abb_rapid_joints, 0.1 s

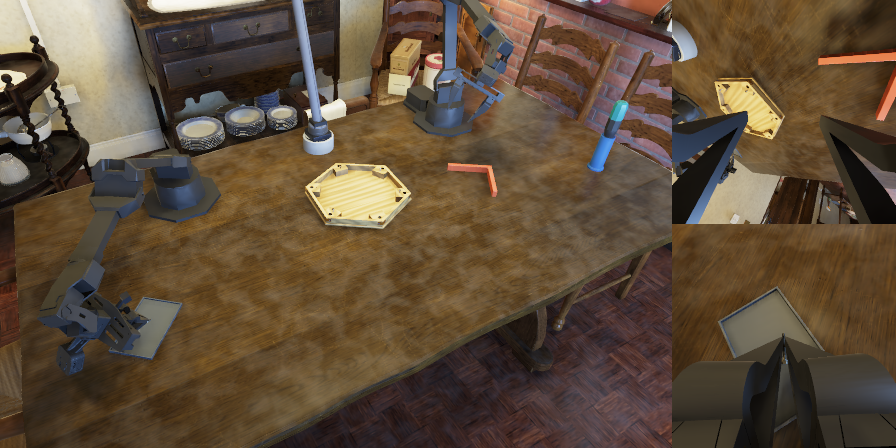R joints -31 57 39 21 116 -138, 498 -660 806, -30 55 -78, 92 38 -9, 2. L joints 13 -17 120 33 74 -40, 308 303 954, -2 -53 -85, 70 59 -39, 66. Camera 1238 -594 1619, -66 35 -66, 47 88 0
T_ROB_R: MoveAbsJ [-31.1,57.5,39.1,20.6,116.5,-137.9], vmax, fine, tool0;
T_ROB_R: g_MoveTo 1.7;
T_ROB_L: MoveAbsJ [13.3,-17.4,119.9,32.8,73.7,-40.4], vmax, fine, tool0;
T_ROB_L: g_MoveTo 65.5;

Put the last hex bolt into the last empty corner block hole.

T_ROB_R: MoveAbsJ [-26.8,55.1,42.8,22.4,114.2,-125.7], vmax, fine, tool0;
T_ROB_R: g_MoveTo 0.0;
